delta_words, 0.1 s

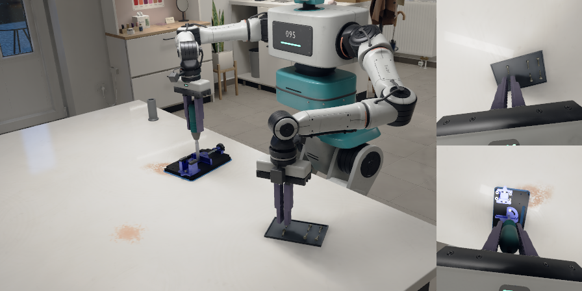R -113 558 1516, 0 100 0, -73 0 69, 35. L 130 664 1076, 0 100 0, 87 0 -50, 9. Base. Camera 703, -2 38 92, 100 6 0

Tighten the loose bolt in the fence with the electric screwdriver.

R left 6 up 11 near 7 tipaway 0 close 10 L right 0 open 1 B500500500
